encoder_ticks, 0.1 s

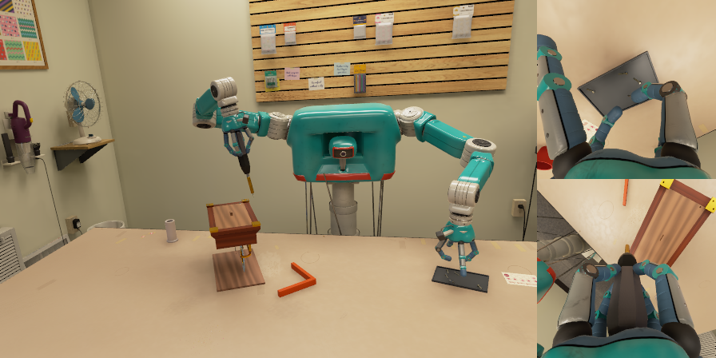R joints 84 81 -54 99 -65 102 -47, 428 -339 395, 0 19 -98, 0 -98 -19, 25, tips 0 -19 122, 19 0 122, 0 19 123, -18 0 122. L joints 60 48 -62 68 -101 81 -64, 550 323 66, -1 -4 -100, -6 -100 4, 21, tips 0 17 111, 96 0 109, 0 -17 111, -93 0 112. Torso joints 451. Base. Camera 1654 -10 643, -95 -19 -27, -17 98 -7
3004,2971,1436,3175,1308,3208,1515,25,0,-19,122,19,0,122,0,19,123,-18,0,122,2734,2592,1348,2820,898,2967,1318,21,0,17,111,96,0,109,0,-17,111,-93,0,112,451,0,0,2048

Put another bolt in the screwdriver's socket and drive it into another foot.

2997,3016,1433,3152,1281,3249,1483,10,1,6,107,-15,-3,98,5,-15,99,11,-3,103,2731,2581,1329,2806,871,2950,1294,21,0,17,112,96,0,109,0,-17,111,-96,0,108,451,0,0,2048
